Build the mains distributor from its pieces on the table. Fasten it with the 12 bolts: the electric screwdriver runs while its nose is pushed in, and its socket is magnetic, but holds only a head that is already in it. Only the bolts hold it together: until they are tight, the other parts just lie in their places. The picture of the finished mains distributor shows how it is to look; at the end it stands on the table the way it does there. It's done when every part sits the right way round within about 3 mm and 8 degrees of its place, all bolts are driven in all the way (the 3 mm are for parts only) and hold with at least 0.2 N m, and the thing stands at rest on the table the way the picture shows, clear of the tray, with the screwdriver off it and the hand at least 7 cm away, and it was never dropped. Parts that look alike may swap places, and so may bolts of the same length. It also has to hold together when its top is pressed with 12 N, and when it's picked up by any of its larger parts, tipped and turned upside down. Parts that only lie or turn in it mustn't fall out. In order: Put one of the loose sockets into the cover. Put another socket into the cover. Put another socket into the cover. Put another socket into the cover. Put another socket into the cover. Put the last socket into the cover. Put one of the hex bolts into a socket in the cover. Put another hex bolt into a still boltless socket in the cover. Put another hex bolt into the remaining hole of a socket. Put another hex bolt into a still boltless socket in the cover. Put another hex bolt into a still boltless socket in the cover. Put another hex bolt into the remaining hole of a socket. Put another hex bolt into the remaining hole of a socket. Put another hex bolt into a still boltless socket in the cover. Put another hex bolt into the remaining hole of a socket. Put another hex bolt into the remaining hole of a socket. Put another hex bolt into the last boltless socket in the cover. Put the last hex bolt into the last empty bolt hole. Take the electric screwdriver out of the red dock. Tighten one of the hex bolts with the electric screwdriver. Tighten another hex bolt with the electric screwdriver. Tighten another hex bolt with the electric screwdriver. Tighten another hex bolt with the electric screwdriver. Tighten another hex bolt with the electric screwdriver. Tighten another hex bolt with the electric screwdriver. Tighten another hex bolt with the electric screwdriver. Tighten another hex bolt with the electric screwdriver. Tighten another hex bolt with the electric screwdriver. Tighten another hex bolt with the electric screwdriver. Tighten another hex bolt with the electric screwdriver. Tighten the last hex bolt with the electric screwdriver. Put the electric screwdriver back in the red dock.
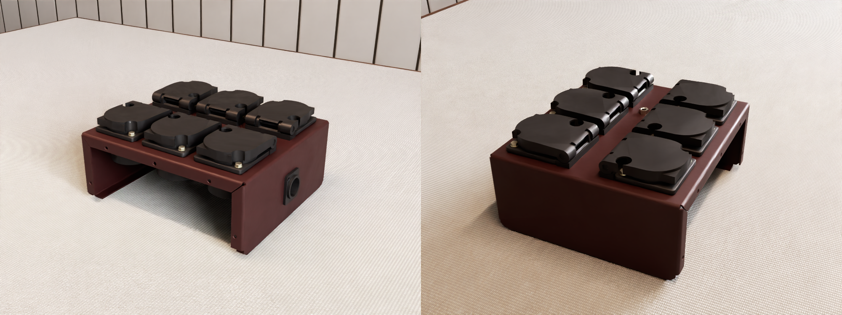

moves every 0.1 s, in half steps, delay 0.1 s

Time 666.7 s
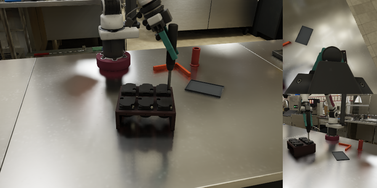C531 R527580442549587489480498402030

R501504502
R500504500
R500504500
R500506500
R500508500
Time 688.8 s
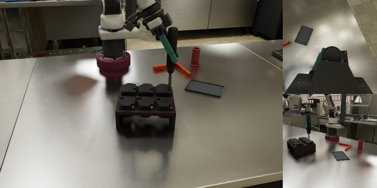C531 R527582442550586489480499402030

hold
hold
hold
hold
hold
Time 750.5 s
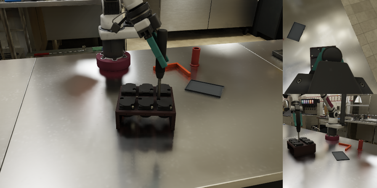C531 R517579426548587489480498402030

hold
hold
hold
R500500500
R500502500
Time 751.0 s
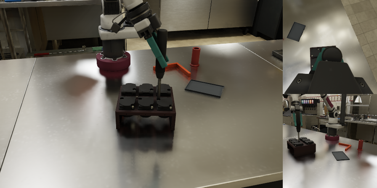C531 R517579426548587489480498402030

R500504500
R498506501
R500506503
R501504502
R501502502
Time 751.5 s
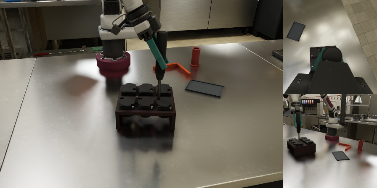C531 R518581426548587489480499402030

R500504500
R500504500
R499504498
R499504498
R499506498
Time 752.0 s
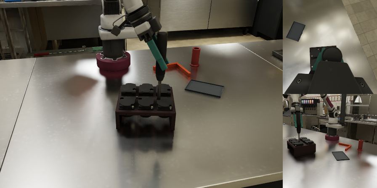C531 R518581426549587489480499402030

R499510498
R500512500
R500512500
hold
R500506500
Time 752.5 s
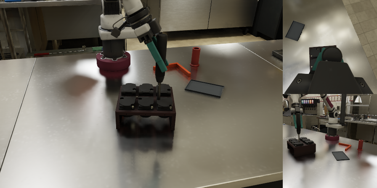C531 R518583426548587489480498402030

hold
R500506500
hold
hold
R500508500
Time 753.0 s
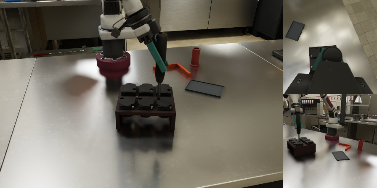C531 R517583426548587489480498402030

hold
hold
hold
hold
hold
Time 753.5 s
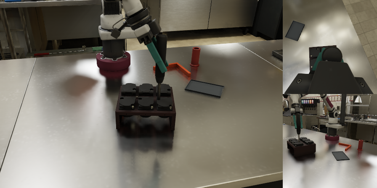C531 R517583426548587489480499402030

hold
hold
R500506500
hold
hold
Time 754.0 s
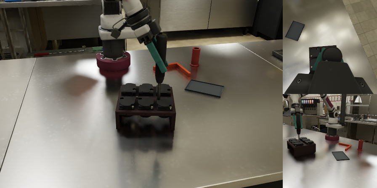C531 R517583426548587489480499402030

R500506500
hold
hold
R500508500
hold
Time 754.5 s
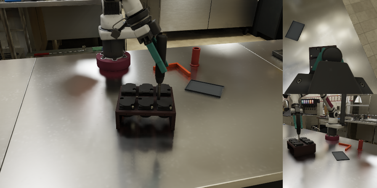C531 R517584426548587489480499402030

hold
hold
hold
R500508500
hold
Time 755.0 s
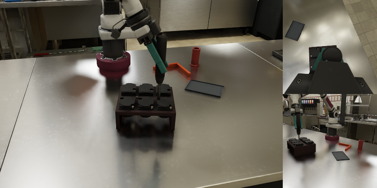C531 R517584426548587489480499402030

hold
hold
hold
hold
R500508500
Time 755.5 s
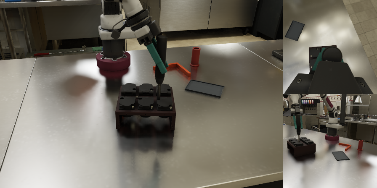C531 R517584426548587489480499402030

hold
hold
R501506502
hold
R503508500
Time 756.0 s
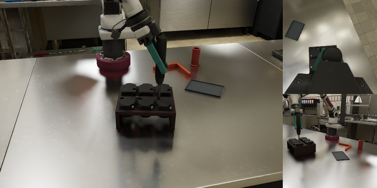C531 R518584426548587489480498402030

hold
hold
hold
hold
hold
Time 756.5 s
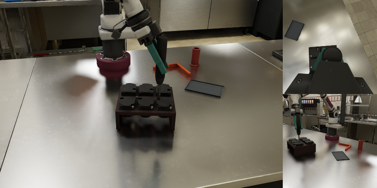C531 R518584426548587489480498402030

hold
R500506500
R500500500
R501494502
R501492502
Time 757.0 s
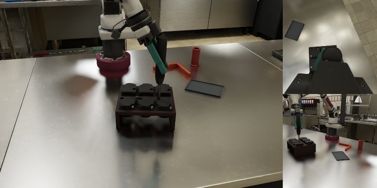C531 R518584426548587489480498402030

R500488500
R500476500
R500472497
R509480489
R520490477
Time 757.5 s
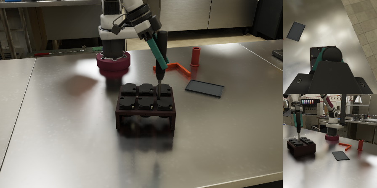C531 R518579425548587489480499402030

R531494465
R538496459
R534498463499500498500
R523502475
R511502488
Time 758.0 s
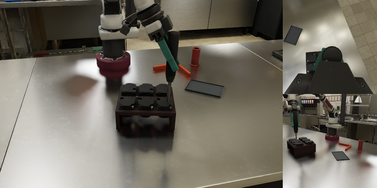C531 R526579417548587490481499402030

R505502496
hold
hold
hold
hold
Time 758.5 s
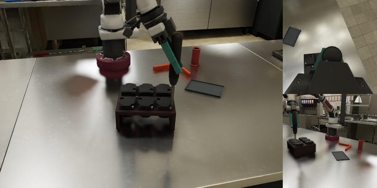C531 R527579416548587489480499402030

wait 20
R498500501
R498502501
R498504501
R498506501
R498506501
R498504501
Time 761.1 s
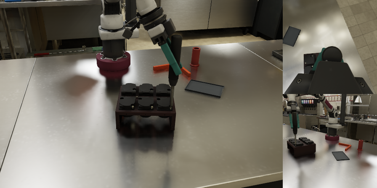C531 R527581417549587489480499402030

R498502501
R500502500
R500504500
R500506500
R500508500
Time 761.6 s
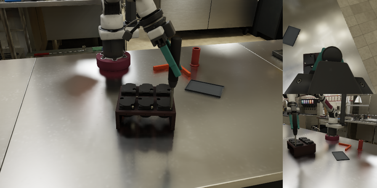C531 R527582417549587489480499402030

R500508500
R500508500
hold
R500508500
hold
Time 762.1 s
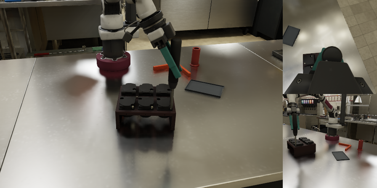C531 R527583417549587489480499402030

hold
hold
hold
hold
hold
